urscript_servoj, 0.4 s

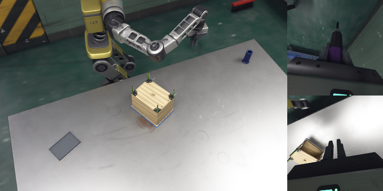R joints 98 57 -78 87 -86 110 -63, 466 -337 1051, -1 -1 -100, 100 7 -1, 12. L joints 103 61 -77 52 78 -96 5, 528 556 1085, 29 8 -95, -26 96 0, 34. Torso joints 380. Base. Camera -7 -1379 2148, 10 56 -82, 98 -19 -1
servoj([1.7173, 0.9970, -1.3588, 1.5270, -1.5037, 1.9130, -1.0978]) # right
rq_move(227) # right
servoj([1.8004, 1.0562, -1.3402, 0.9013, 1.3588, -1.6673, 0.0786]) # left
rq_move(177) # left
set_torso([0.380])
set_base([0.000, 0.000, 0.0000])

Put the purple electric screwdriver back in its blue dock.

servoj([1.7110, 1.1215, -1.3430, 1.5997, -1.4949, 1.9198, -1.0738]) # right
servoj([1.7890, 0.9081, -1.3303, 0.7868, 1.3490, -1.6430, 0.0402]) # left
rq_move(200) # left
set_base([0.010, 0.000, 0.0002])
